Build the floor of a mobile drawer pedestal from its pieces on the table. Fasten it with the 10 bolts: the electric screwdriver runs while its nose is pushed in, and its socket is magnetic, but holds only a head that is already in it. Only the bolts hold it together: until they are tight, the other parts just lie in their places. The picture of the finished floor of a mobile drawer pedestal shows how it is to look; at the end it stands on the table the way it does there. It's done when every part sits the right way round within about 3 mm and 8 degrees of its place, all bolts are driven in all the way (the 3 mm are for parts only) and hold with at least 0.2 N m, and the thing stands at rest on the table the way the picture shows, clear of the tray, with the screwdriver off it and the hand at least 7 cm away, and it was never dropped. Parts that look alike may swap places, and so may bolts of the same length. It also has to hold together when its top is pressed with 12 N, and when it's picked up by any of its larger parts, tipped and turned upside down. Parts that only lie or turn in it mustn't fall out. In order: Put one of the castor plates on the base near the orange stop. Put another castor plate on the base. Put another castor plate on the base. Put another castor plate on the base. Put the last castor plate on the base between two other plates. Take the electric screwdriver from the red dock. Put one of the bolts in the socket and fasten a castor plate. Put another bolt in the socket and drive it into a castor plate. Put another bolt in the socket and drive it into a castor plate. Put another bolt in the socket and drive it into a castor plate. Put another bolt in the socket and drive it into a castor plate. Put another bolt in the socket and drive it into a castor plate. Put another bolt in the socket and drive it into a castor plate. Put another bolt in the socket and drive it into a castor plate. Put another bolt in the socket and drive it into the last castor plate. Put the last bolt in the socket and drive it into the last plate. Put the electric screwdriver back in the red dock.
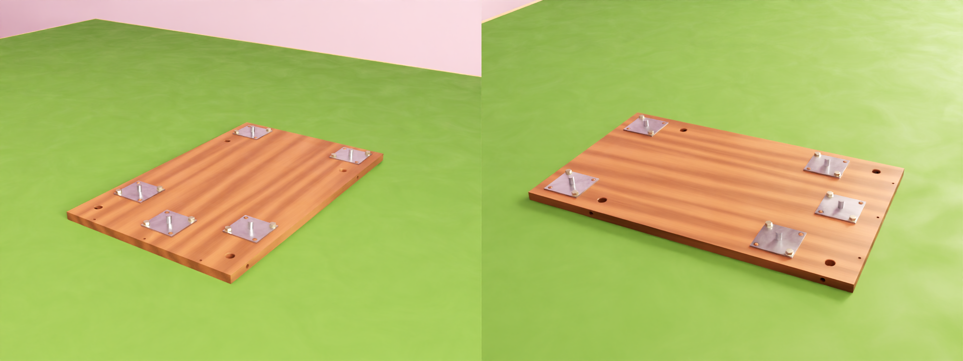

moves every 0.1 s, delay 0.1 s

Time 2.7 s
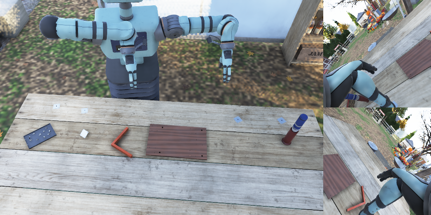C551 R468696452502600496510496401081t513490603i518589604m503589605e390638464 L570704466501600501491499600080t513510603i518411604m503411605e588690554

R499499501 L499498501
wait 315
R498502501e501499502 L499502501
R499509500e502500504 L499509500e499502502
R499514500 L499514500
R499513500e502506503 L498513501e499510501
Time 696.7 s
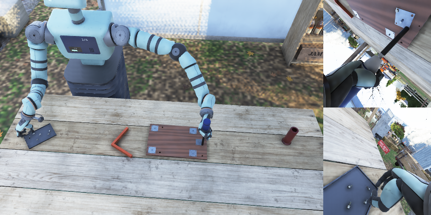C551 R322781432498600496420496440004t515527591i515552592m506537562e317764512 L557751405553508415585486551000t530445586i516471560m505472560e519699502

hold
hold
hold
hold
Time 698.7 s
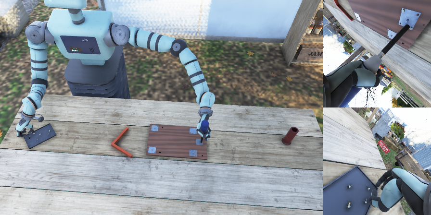C551 R322781432498600496420496440004t515527591i515552592m506537562e317764513 L554748404552514416585479549000t531445586i517471560m505472560e519693504

L501495506495500502500t497492495
Lm500491487
L499497502
hold
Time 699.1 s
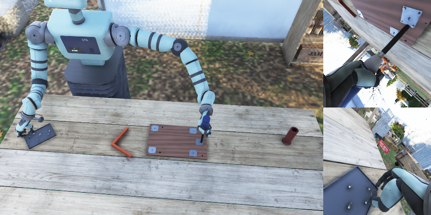C551 R322781432498600496420496440004t515527591i515552592m506537562e317764512 L556746406552508415585486551000t531445586i516471560m505472560e520694506

hold
L498497502500500500500
hold
hold
L499497501
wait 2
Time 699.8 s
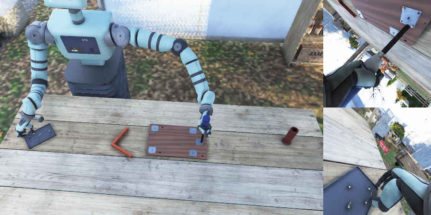C551 R322781432498600496420496440004t515527591i515552592m506537562e317764512 L556746407552507415585486551000t531445586i516471560m505472560e520694506

hold
hold
hold
hold
hold
hold
hold
hold
hold
hold
hold
hold
hold
hold
hold
hold
hold
hold
hold
hold
Lm500491486
hold
hold
hold
hold
Lt497491494
hold
Lm500491487
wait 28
Li501493483
hold
hold
hold
hold
Lt498492495
hold
hold
hold
hold
hold
hold
hold
hold
Lm500490488
hold
hold
hold
Lm500491487
hold
hold
hold
hold
hold
hold
hold
hold
hold
hold
hold
hold
hold
hold
L498496502
L494492502
L489486503
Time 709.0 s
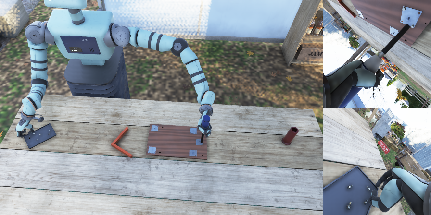C551 R322781432498600496420496440004t515527591i515552592m506537562e317764512 L555746407552507415585486551000t531445586i516471560m505472560e520694506

L481476505500501501500
L473468506500503501500
L466468506500507500500
L461473506500511500500
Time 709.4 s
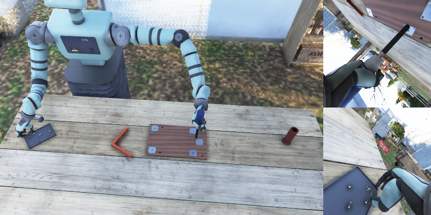C551 R322781432498600496420496440004t515527591i515552592m506537562e317764513 L546736408550507414586487549000t531445586i516471560m505472560e521685512

L456480505500514501500
L452486505500516501500
L451491506501517500500
L452493506501517500500m500491486
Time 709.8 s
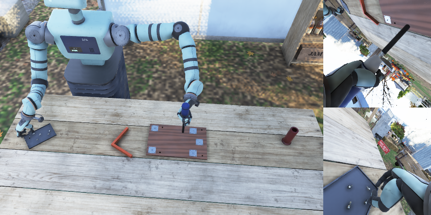C551 R322781432498600496420496440004t515527591i515552592m506537562e317764512 L526729410531507405594487530000t531445586i516471560m505472560e521678517

L451494507500517501500
L450495509500517501500
L451495510500516500500
L452494510501516500500
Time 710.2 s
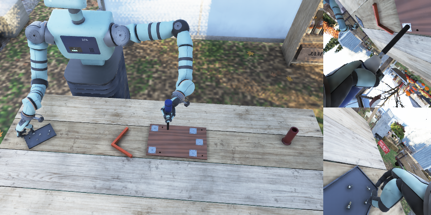C551 R322781432498600496420496440004t515527591i515552592m506537562e317764512 L504728414508507401599488507000t531445586i516471560m505472560e521676518

L451495509501517500500
L450496508500517500500
L450496506500517500500
Rt500499500 L450495505501516500500
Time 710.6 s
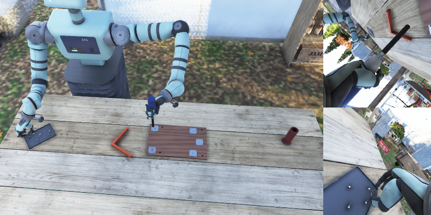C551 R322781432498600496420496440004t515527591i515552592m506537562e317764512 L481726417484507402598487483000t531445586i516471560m505472560e521676517

R500500500 L451494507501516500500e498506485
R500501500 L451494510501517500500
R501501499 L450494509501517500500
R502503497 L450495508501516500500
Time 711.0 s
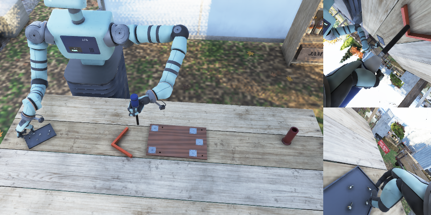C551 R323782432498600496420496440005t515527591i515552592m506537562e317764512 L459725421461508408591487460000t531445586i516471560m505472560e520679512

R502504497500499500500 L450493508500516500500m500491487
R501503499 L450491510500516500500
R500503501 L451492512501516500500e490506474
R499503501e496499499 L451494513501516500500
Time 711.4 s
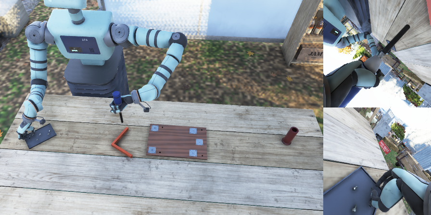C551 R324784430497600496421496439005t515527591i515552592m506537562e316764512 L437723425440507420579488440000t531445586i516471560m505472560e518683503

R499502501 L451495514500516500500
R500502501 L452497513500516499500i502493482e484507469
R500500500e499499499 L455494512500513499500
R499502501 L458495512501510499500
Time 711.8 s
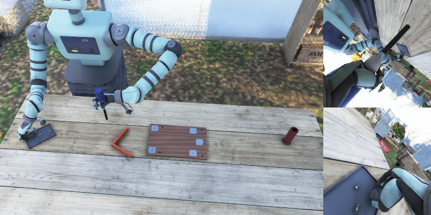C551 R324786430498600496421496439005t515527591i515552592m506537562e316764512 L415722431423507437562487423000t531445586i517471560m505472560e512686491

R500501502 L467494509501506500500
L478496505500503500500
L489497503
Ri500501500 L497498501
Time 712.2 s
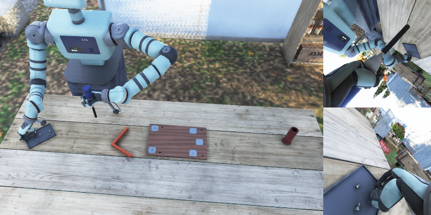C551 R324786430497600496421495439005t515527591i515551592m506537562e315764512 L402720434418507443556488418000t531445586i517471560m505472560e506688482

R500500501500500499500i499501500 L499498501
hold
Ri499501500 L499498501500500499500
Rt500505500i501496501 Li501493483
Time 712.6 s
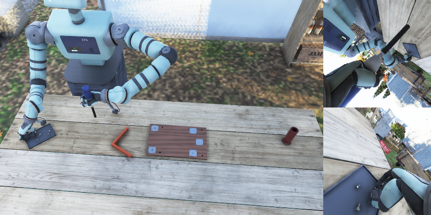C551 R324786430498600496421496439005t515527591i515552591m506537562e315764512 L402720434418507443556488418000t531445586i517471560m505472560e506688481

hold
Ri501496501 L500498501501500499500
Rt500503500i501494500
Rt499503500i500494499
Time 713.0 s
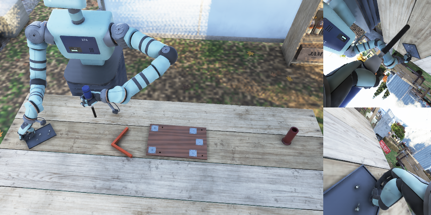C551 R324786430498600496421495439000t515531591i516549593m506537562e315764512 L402720434418508443556488418000t531445586i517471560m505472560e506688481

Ri500494499 L499498501
R500501501t500500499i500499499
Rt500501499i500499499m500500499
Rm500500498
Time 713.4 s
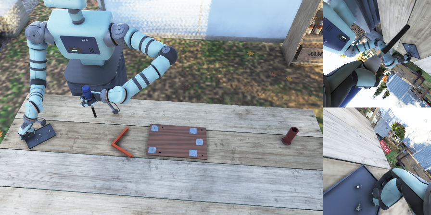C551 R324786430498600496421496439000t514533590i516544591m506537562e315764512 L402720434418508443556488418000t531445586i517471560m505472560e506688481

Lm499490488
Rm500500498
hold
hold
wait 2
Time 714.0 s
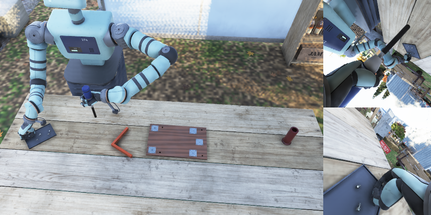C551 R324786430498600496421496439000t514533590i516544591m506537559e315764512 L402720434418508443556488418000t531445586i517471560m504472560e506688481

Lm500491487
hold
hold
hold
hold
Lm500491487
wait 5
Lm501491487
hold
hold
hold
Rt501501500 Lm500491487
hold
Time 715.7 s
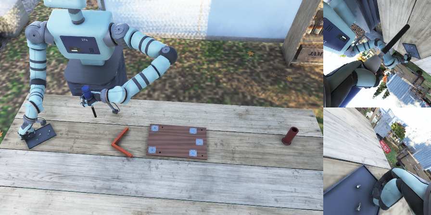C551 R324786430498600496421496439000t514533590i516544591m506537559e315764512 L402720434418508443556488418000t531445586i517471560m505472560e506688481

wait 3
Lm499491487
hold
Li500493482
hold
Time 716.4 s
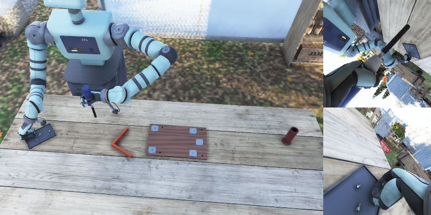C551 R324786430498600496421496439000t515533590i516544591m506537559e315764512 L402720434418508443556488418000t531445586i516471560m504472560e506688481

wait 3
Li501493482
hold
hold
Lm501491487
Ri500498500
R499498501t500502499m500500499 Li502493482
R499497500501500501500m500500498
R500494500503500502500i501497499 Lm500491487
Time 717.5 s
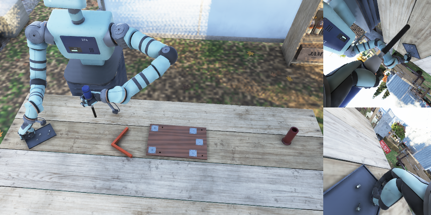C551 R324786430498600496421496439000t515533590i516544592m506537559e315764512 L402720434418508443556488418000t531445586i516471560m505472560e506688481

R501490500505500504500m500500498
R503488500505498505500t500503499
R504486501505497505500
R506484501506495505500 Lt498491494
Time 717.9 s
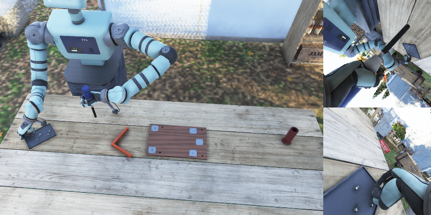C551 R324783430493600502422496438000t515533590i517544592m506537557e319763509 L402720434418508443556488418000t531445586i517471560m505472560e506688481

R508482500506491505500
R509483501504489504500
R511485502503487503500i500497498
R512488503502484502500e491497497 Li501493483m499491487
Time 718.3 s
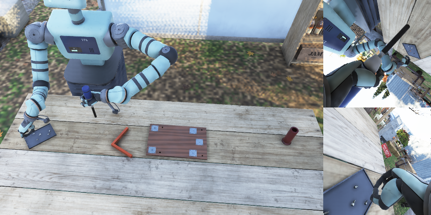C551 R327776431485599509430496429000t515533591i517544592m506537556e322762505 L402720434418508443556488418000t531445586i517471560m505472560e506688481

R513490503501483500500
R513491503500482499500
R513493503500482500500
R513495502500482500500
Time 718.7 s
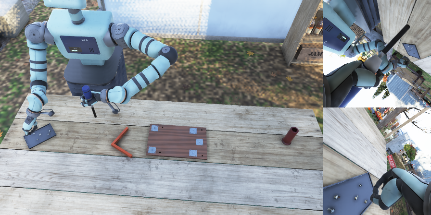C551 R333772432482598506451496413000t515533591i516544592m506537556e318761505 L402720434418508443556488418000t531445586i517471560m504472560e506688482

R513496502500482499500
R513496503500482499500e482494498 Lm500491487
R514496504500482499500
R514496504500482499500
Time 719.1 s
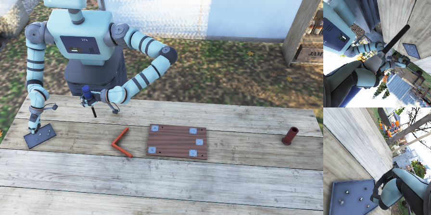C551 R339771433480598500477496403000t515533591i516544592m506537556e312760505 L402720434418508443556488418000t531445586i517471560m504472560e506688481

R515496504500482499500 Lt497492495
R515497504500482499500t500502499
R515497503500482500500
R514497503500483500500
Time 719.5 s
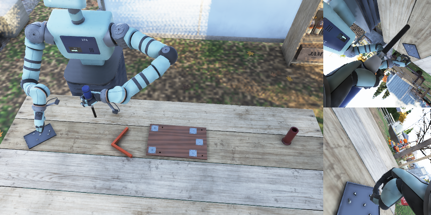C551 R345770435481598495505496400000t515533591i516544592m506537556e306757505 L402720434418508443556488418000t531445586i516471560m504472560e506688481

R515497503500482499500
R515497503500482499500e489491494
R515496503500482500500
R515496503500482500500
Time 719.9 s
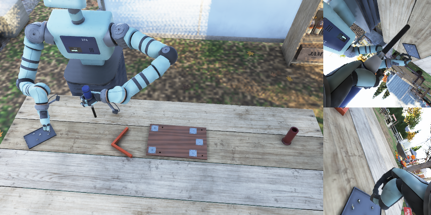C551 R351769435483598490532496405000t515533591i516544592m506537556e302754503 L402720434418508443556488418000t531445586i516471560m504472560e506688481

R515497504499483501500
R514497504498483501500
R514496503498482502500
R514497502497483503500 Lm501491487
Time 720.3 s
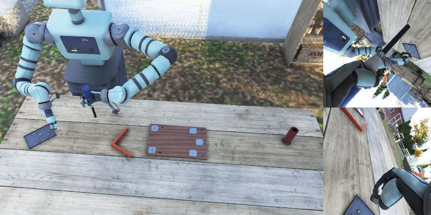C551 R358768436484597484557496418000t515533591i516543592m506537556e300752501 L402720434418508443556488418000t531445586i516471560m504472560e506688481

R514497502496483503500
R514496503495484504500
R513496504494485504500
R513497504493485504500 Lm500491487
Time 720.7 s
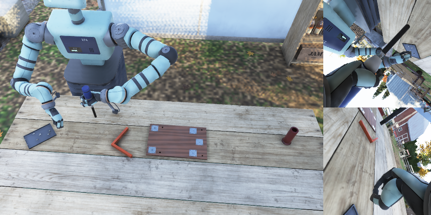C551 R363767436484595474576495436000t515533591i516543592m506537556e299749498 L402720434418508443556488418000t531445586i516471560m505472560e506688481

R511497503491485505500
R511497504490486505500
R511498505490486504500
R511498504489487504500
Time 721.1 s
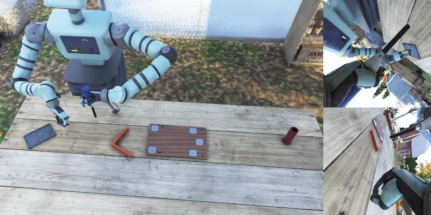C551 R368767436484589458589495455000t515533591i516543592m506537556e298749498 L402720434418508443556488418000t531445586i516471560m505472560e506688481

R512497504488488504500 Lm499491487
R513497504488488504500
R513498504487488504500
R514499503486489503500 Li501493482
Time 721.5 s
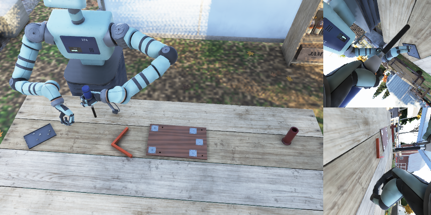C551 R374766436488579440597495475000t515533591i516543592m506537556e298749498 L402720434418508443556488418000t531445586i516471560m504472560e506688481

R514499503486489502500
R513499504486491502500
R513499504485493502500
R514499505485495502500
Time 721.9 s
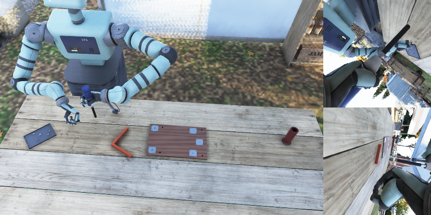C551 R380766436495564423600496491000t515533590i516543592m506537556e298750500 L402720434418508443556488418000t530445586i516471560m504472560e506688481

R514499504484496501500 Lm500491487
R517500504484497501500
R519499505485499501500
R522498505486500500500i501497498
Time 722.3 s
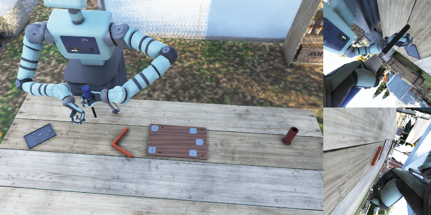C551 R387766436499544410600498498000t515533590i516543592m506537556e302755504 L402720434418508443556488418000t530445586i516471560m504472560e506688481

R526498505487500500500
R527498505489500501500
R527496505491500500500i500497498
R524493505494500500500 Lm501491487
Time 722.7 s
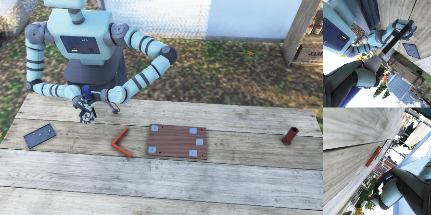C551 R398765437499526403600499499000t514533590i517543591m506537556e314762508 L402720434418508443556488418000t530445586i516471560m504472560e506688481

R520492504496500500500
R515492503t501502499
R509493503
R504494502
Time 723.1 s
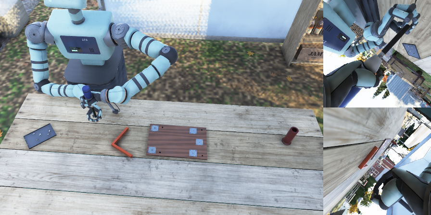C551 R408762438499519402600499498000t514533590i516543591m506537556e323763508 L402720434418508443556488418000t531445586i516471560m505472560e506688481

R500494501
Lm500491487
hold
hold
